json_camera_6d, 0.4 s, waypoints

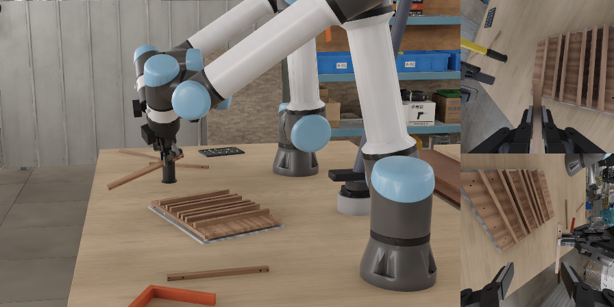R -197 -43 1718, 16 85 -51, 5 -52 -85, 70. L -159 5 1597, -3 67 74, 55 63 -54, 11. Camera 539, 0 -97 -23
{"right": {"position": [-0.197, -0.043, 1.718], "rotation": [0.986, -0.111, 0.123, 0.048, -0.518, -0.854], "gripper": 0.070}, "left": {"position": [-0.159, 0.005, 1.597], "rotation": [0.834, -0.391, 0.389, 0.550, 0.634, -0.544], "gripper": 0.011}}

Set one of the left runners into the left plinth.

{"right": {"position": [-0.197, -0.043, 1.718], "rotation": [0.986, -0.110, 0.122, 0.048, -0.518, -0.854], "gripper": 0.070}, "left": {"position": [-0.132, -0.031, 1.635], "rotation": [0.977, -0.159, 0.143, 0.211, 0.836, -0.507], "gripper": 0.000}}
